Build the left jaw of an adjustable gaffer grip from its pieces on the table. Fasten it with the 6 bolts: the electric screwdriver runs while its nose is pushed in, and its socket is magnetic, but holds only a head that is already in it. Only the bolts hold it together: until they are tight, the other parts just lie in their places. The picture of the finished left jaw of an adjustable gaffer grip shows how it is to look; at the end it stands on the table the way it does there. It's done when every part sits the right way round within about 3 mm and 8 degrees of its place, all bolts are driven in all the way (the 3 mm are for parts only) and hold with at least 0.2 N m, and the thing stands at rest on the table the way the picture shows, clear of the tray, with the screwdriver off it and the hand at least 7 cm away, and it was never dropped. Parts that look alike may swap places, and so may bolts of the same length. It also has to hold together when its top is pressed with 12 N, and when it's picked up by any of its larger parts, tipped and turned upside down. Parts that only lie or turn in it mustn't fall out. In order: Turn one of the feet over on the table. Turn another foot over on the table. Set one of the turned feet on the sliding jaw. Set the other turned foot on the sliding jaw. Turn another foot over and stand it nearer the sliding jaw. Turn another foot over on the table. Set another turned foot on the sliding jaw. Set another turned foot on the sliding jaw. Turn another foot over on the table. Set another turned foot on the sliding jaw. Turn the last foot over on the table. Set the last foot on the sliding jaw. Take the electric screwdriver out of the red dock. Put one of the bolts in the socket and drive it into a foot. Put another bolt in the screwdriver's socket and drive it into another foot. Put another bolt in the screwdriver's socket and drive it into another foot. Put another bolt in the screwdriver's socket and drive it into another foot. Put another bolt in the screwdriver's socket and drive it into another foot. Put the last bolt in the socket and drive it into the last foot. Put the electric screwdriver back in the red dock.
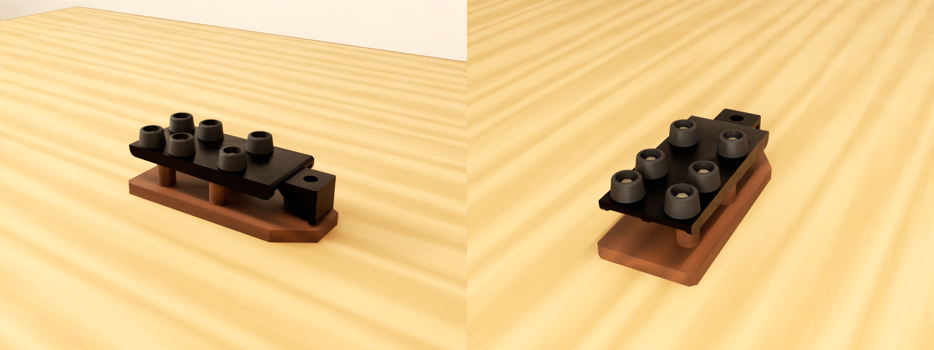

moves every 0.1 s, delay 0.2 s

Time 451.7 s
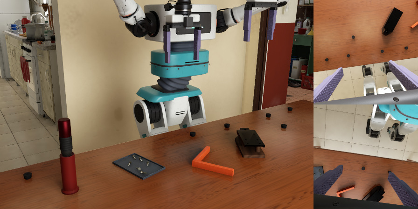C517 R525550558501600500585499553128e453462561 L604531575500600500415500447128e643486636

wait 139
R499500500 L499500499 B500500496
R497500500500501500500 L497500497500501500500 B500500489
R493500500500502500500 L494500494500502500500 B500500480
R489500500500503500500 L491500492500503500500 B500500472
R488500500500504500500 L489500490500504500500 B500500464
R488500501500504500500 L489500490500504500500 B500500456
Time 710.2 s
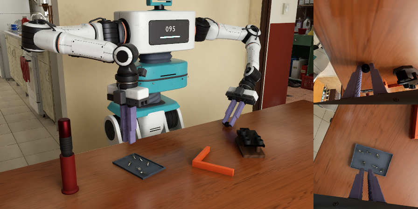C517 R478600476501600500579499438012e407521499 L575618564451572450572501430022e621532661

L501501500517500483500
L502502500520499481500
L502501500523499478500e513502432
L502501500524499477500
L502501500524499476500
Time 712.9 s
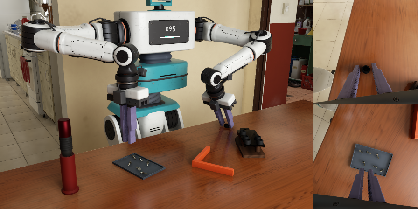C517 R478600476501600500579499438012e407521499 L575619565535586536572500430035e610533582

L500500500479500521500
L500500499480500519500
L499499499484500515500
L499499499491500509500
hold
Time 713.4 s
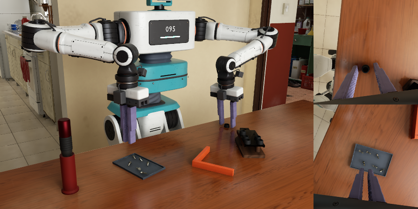C517 R478600476501600500579499438012e407521499 L576619564505600505572500430044e625531613

hold
L500501501500500500500
hold
hold
L500500500
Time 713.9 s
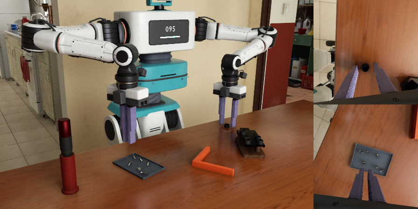C517 R478600476501600500579499438012e407521499 L575619564499600500572500430044e626532616

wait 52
L500501500
L500504500
L499504500500500500494
hold
L500501499
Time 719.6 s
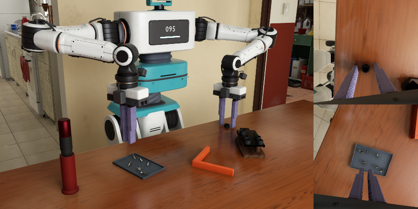C517 R478600476501600500579499438012e407521499 L575620564500600500572500430044e626532616

L500500500500500500494
L500500500
L501500500500500500494
hold
L500500500500500500494
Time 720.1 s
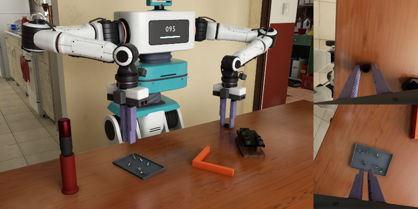C517 R478600476501600500579499438012e407521499 L575620564500600500572500430026e626532616

hold
L500500500500500500494
L500500500
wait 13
L500497500
L500489500
L501481496500498500500
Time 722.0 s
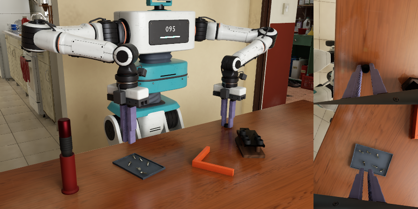C517 R478600476501600500579499438012e407521499 L575620564499600500572500430022e626532616

L503473487500494500500e500485494
L506471475501489500500
L511478462501484500500
L513486454500481500500
L514489451499480500500
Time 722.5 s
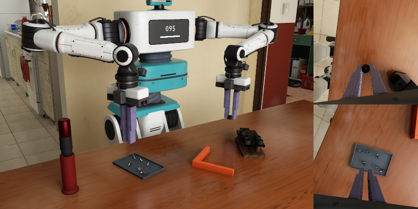C517 R478600476501600500579499438012e407521499 L578607554499600501582501443022e625526610

L514490451499479500500
L514490450499479499500e487495469
L514491451499480499500
L513493454499481499500
L511498462499485499500
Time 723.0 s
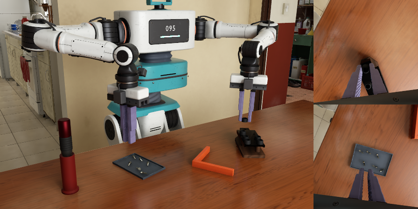C517 R478600476501600500579499438012e407520499 L585602527499600501598501479022e618524593

L507507477499491499500
L503512491
L502508498499499500500
L501502500
hold
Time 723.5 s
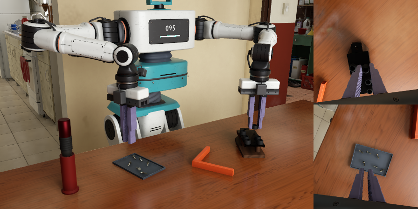C517 R478600476501600500579499438012e407520499 L589604516499600500600501494022e613526585

hold
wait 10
L500502500
L500507500
L499511500
L499512500
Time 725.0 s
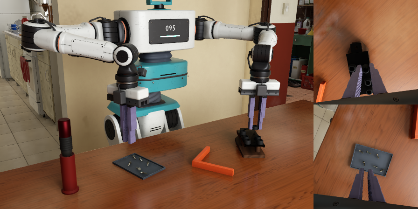C517 R478600476501600500579499438012e407520499 L589605516499600500600501494022e613527586

L500510500
L500506500
L500502500500500499515
L500501500500501499508
L500501500500501500500
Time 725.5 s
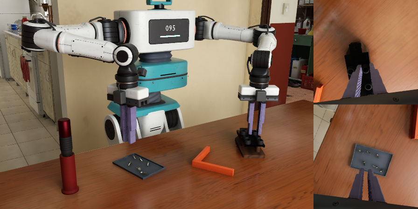C517 R478600476501600500579499438012e407520499 L589609516500600500600500494022e613529585

hold
hold
hold
hold
hold
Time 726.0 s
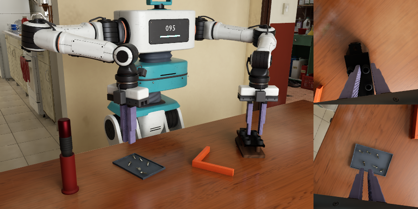C517 R478600476501600500579499438012e407520499 L589610516500600500600500493030e613529585

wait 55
L500498500
L500492500
L501483501500499500534
L507474503500494500500
L514469505500487500500
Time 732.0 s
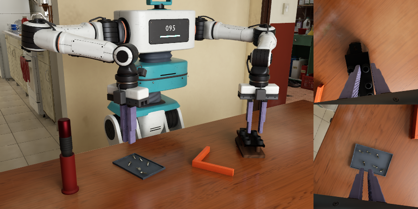C517 R478600476501600500579499438012e407520499 L589606516500600500600500494030e613527586

L525470508500478500500
L533473511500470500500
L538476512500467500500
L538476512500467500500
L538477512500467500500e507486516
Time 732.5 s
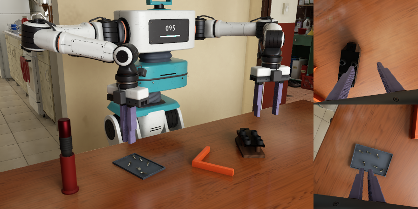C517 R478600476501600500579499438012e407520499 L603590520500600499593500538064e618520594

L538477512501467500500
L538477512501467500500
L537477512500468500500
L537477512500468500500
L538476511500467500500
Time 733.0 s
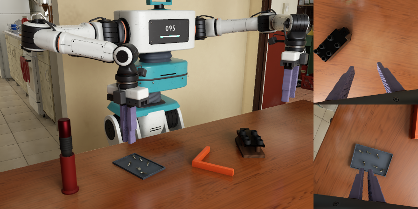C517 R478600476501600500579499438012e407521499 L624577527500600499552501585064e622514602

L538476511500467499500
L538477512501468499500
L535479511501470500500
L531481509500474500500
L523486507500480499500
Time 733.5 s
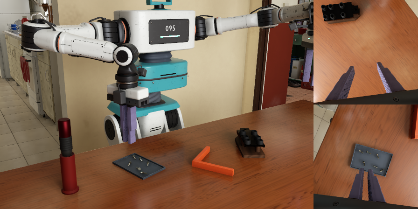C517 R478600476501600500579499438012e407521499 L644564533499600500493500600064e621509603

L515491504500487499500
L507496502500494499500
L502499501
hold
hold
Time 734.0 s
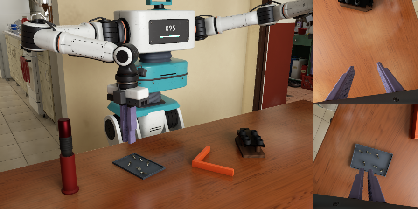C517 R478600476501600500579499438012e407521499 L652560535500600499471501596064e620507602

hold
B500500499
R498500500500501500500 L499500498 B500500495
R495500501 L497500493500501500500 B500500489
R490500501500502500500 L494500488500502500500 B500500481
R487500501500503500500 L492500484500503500500 B500500474
R486500502500503500500 L491500483500503500500 B500500467
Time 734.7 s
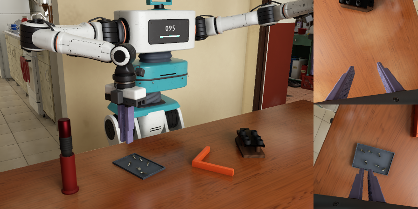C517 R474600477501600500577499436012e401521503 L649560530500600499475501597064e619507595

R486500503500503500500 L491500484500503500500 B500500461
R487500504500503500500 L491499485500503499500 B500500454
R487500504500503500500 L490499485500503499500 B500500448
R488500504500503500500 L490500486500503500500 B500500443
R489500504500503500500 L490500488500503500500 B500500438
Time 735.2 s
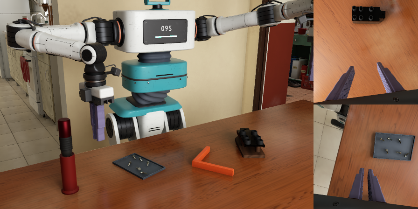C517 R447600483501600499562499421012e381522525 L630560499500600500495501600064e609507567

R490500505 L490500490 B500500434
R491500505500502500500 L490500491500502499500 B500500430
R492500505500502500500 L491500492 B500500426
R493500505501502500500 L491500493499502500500 B500500422
R494500505 L492500494499502500500 B500500420
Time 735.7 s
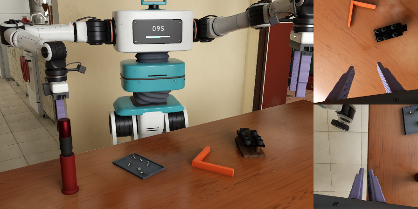C517 R413600502501600499536499407012e361523563 L592560464500600500525500597064e586507534

R496500504500501500500 L493500496 B500500419
R497500503 L495500497500501500500 B500500418
R498500503500501500500 L497500498 B500500417
L497500499 B500500417
B500500419
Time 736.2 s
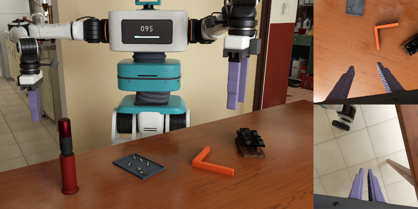C517 R383600534501600499503499400012e354523609 L539560439500600500555500583064e553507509

R501500499 L502499500 B500500420
R501500498 L504499500 B500500422
R501500497 L504499499 B500500425
R501500496500499500500 L506500499499499500500 B500500428
R502500494500498500500 L508500499500498500500 B500500432
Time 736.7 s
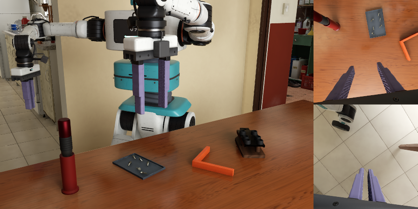C517 R366600571500600499472499404012e361523650 L486560433500600500578500562064e522507495

R502500493 L510500499500498500500 B500500436
R501500492501498500500 L510500499 B500500441
R501500491 L512500498500498500500 B500500446
R501500490500498501500 L513500496500497501500 B500500452
R501500489500497501500 L515500496500498501500 B500500458
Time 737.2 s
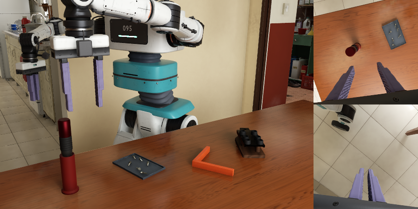C517 R361600600500600499452500412012e372523676 L448560439500600499590500544064e501507488

R501500487500497500500 L516500495500498500500 B500500465
R500500486500497500500 L517501494500497500500 B500500472
R499500486500497500500 L517501494500497500500 B500500479
R500499486500497500500 L518500494501497500500 B500500486
R500499486500497500500e493495487 L518499494501497500500 B500500493
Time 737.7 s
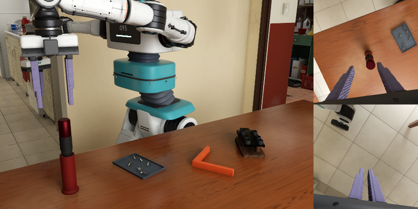C517 R361600612500600499445499417012e378522685 L434560443500600499593500536064e496507483

R500500486500497500500 L517500494500497500500
R500500488500497500500 L515500495500497500500
R500500492 L510500497
L505500499
R500500499
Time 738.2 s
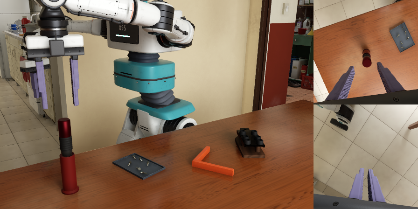C517 R361600607500600500448500415012e375520680 L440560441500600500592500539064e502507480

hold
hold
R500500499 L500500500500499500500
hold
hold
hold
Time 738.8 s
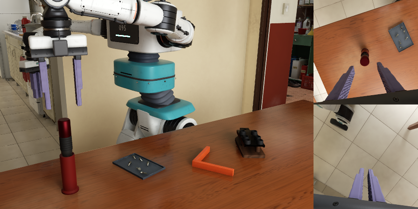C517 R361600606500600499448500415012e375520680 L440560441500600500592500540064e503507480

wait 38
L500503500
L499511501
L498520502
L498530503
L498537503
L498538501
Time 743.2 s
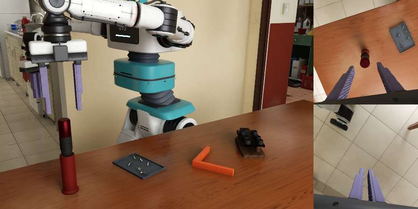C517 R361600606500600499448499415012e375520680 L440566442500600500592500540064e504511479

L499536500
L500534500
L500531500
L500525500
L500517500
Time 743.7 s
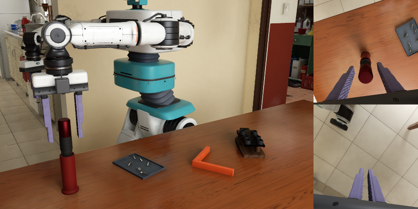C517 R361600606500600499448499415012e375520680 L439586442500600500592500540064e505520478

L500508500
hold
hold
L500499500500500500460
L500499500500500500460
L500500500500500500460
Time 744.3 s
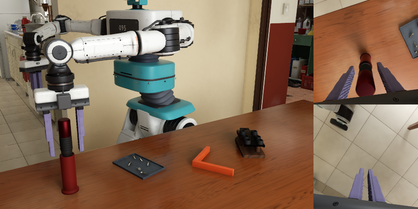C517 R361600606500600499448500415012e375520680 L439593442500600500592500540064e505522478

L500500500500501500460
L500500500500500500490
L500500500500500500490
L500500500500500500490
hold
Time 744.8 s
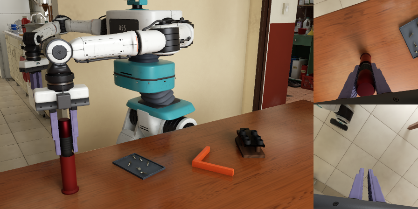C517 R361600606500600499448500415012e375520680 L439592442500600500592500540032e505522478

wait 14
L500493500
L500483500
L500470500
L500463501
L500461500
L500461500
L500461500
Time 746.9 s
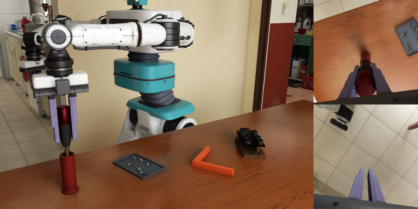C517 R361600606500600499448500415012e375520680 L439579442500600500592500540032e505515478

L500462500
L500469500
L500478500
L500488500
L500495500
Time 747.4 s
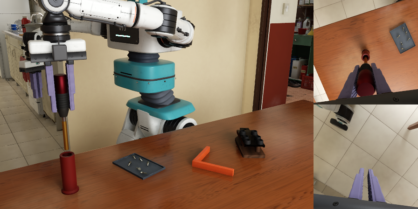C517 R361600606500600499448500415012e375520680 L439560442500600500592500540032e502508480

hold
hold
hold
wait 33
B500500502
R500500498 L503499500 B500500507
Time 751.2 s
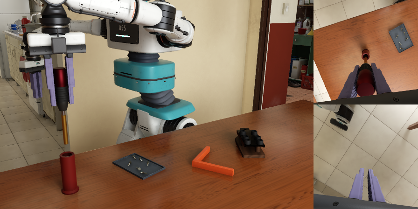C517 R361600606500600499448500415012e375520680 L439559442500600500592500540032e502507480

R500500493500498500500 L509499498500499500500 B500500514
R501500488500497500500 L515499495501497500500 B500500522
R501500486500497500500 L518499495501497501500 B500500529
R501500486500497500500 L519499496500497501500 B500500535
R502499487500497500500 L518499497500497500500 B500500542
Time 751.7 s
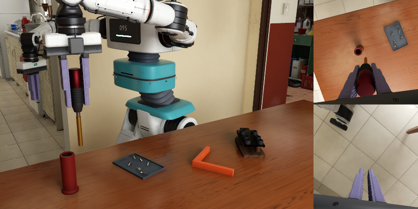C517 R362600593500600499456500410012e369520668 L456559438499600500588500548032e515508480

R503499487500497500500 L517499497501497499500 B500500548
R503500487500497500500 L517500498501497499500 B500500554
R503500488 L517500499500497500500 B500500559
R504500489499498500500 L516499500 B500500563
R504500490499497501500 L514498501500498500500 B500500568
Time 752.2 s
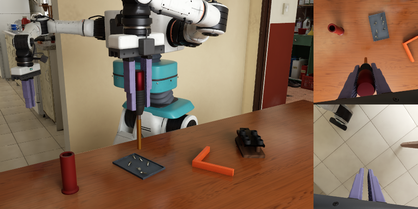C517 R369600562501600500479500402012e359520635 L498559433500600500573500569032e548508487

R504500492500497501500 L512499502500498500500 B500500572
R504499492500498500500 L511499503500498500500 B500500575
R504499494 L510499503500498500500 B500500578
R504500495500499500500 L508498503 B500500580
R503500496 L507499503500499500500 B500500582
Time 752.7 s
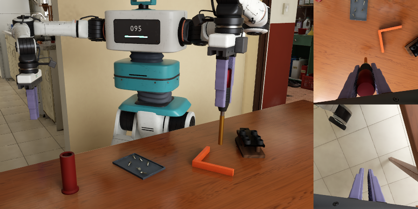C517 R390600525500600500511500401012e357519592 L552559444500600500548500588032e584509510

R502500497499499500500 L505499502 B500500583
R502500499499499500500 L503499502500499500500 B500500583
B500500582
B500500581
R499500500 L499499499 B500500579
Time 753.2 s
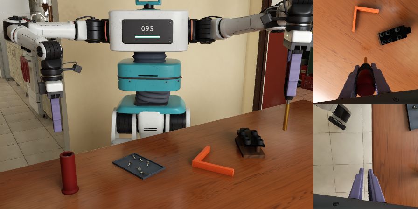C517 R422600496500600500543500410012e370519549 L603559472500600499516501599032e612509545

R498500501 L497499498 B500500577
R496500502500501500500 L496499497501501500500 B500500575
R495500502 L496499496 B500500571
R494500502500501500500 L495499494500502499500 B500500567
R492500502500502500500 L494499492 B500500563
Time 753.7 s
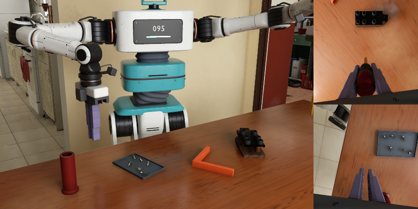C517 R456600480500600500567500426012e391520517 L636559508499600500488500599032e624509580

R491500502500502500500 L493498490500502500500 B500500558
R491500502500502500500 L494499489500502500500 B500500552
R489500502500502500500 L493499487500502500500 B500500546
R488500502500503500500 L493499487500502500500 B500500540
R487500501500503499500 L492499485500503500500 B500500534
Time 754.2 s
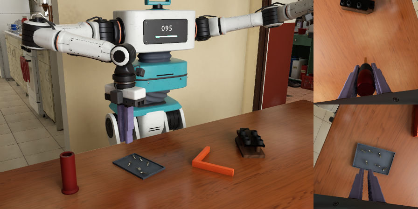C517 R479600476500600500579500439012e408520499 L651559535500600500471500596032e625508603

R487500501500503499500 L493499485500503500500 B500500527
R487500501500503500500 L493499484500503500500 B500500520
R486500501500503500500 L493499483500503499500 B500500513
R485500501500503500500 L492499482500503499500
R485500501500503500500 L492498483500503500500
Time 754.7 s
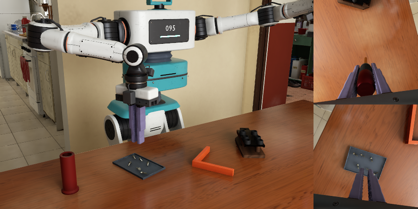C517 R485600475501600500581499442012e412521495 L654559542500600500467500594032e622508608

R488500501500502500500 L494498486500503500500
R494500501500501500500 L497499492
L499500497
R500500500
R499500500
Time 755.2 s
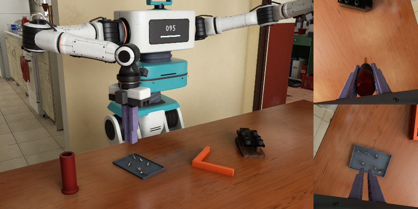C517 R480600476501600500579499439012e408521498 L651559536500600500471500596032e620508602

hold
hold
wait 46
L499499500
R502495500500497500500 L494499498
R505490500500493500500 L486500495
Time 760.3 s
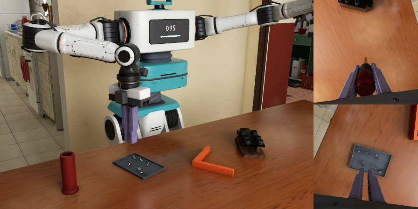C517 R479600476501600500579499439012e408521498 L651559536500600500470500596032e620508602

R514502499500484500500 L475500490
R522522499500474500500 L465500486500499500500
R524533499500471500500 L459500483
R521534499500474500500 L455500482
R514529499500483500500 L453500482500499501500
